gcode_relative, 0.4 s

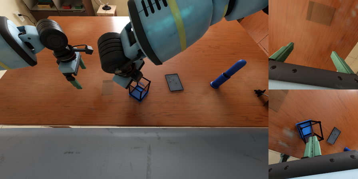R 447 -7 915, 32 -25 -91, 72 -56 41, 0. L 495 254 869, -1 0 -100, -100 -9 0, 110. Base. Head 0 60. Camera 186 0 1279, 50 0 -87, 0 -100 0

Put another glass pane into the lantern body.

T1 G91 G1 X6.4 Y-6.2 Z-37.3
